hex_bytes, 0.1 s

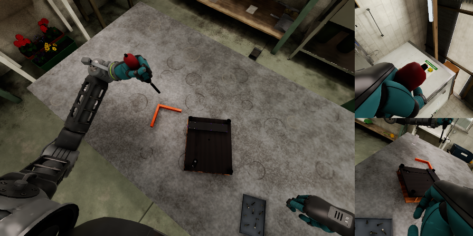R 382 560 -110, -10 99 -10, -73 0 68, 5, tips 18 32 106, 18 62 108, 6 44 74, -10 40 66. L -93 367 265, 56 -19 -81, -75 29 -59, 0, tips 35 -61 104, 20 -35 71, 5 -35 70, -9 -32 64. Base. Camera 738, 0 93 36, 100 0 0

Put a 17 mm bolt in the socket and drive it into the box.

800800800800800800EF9800800800800800800800800800800800800800800800800800800FFF8008008008008008008008008008008008007DE809796
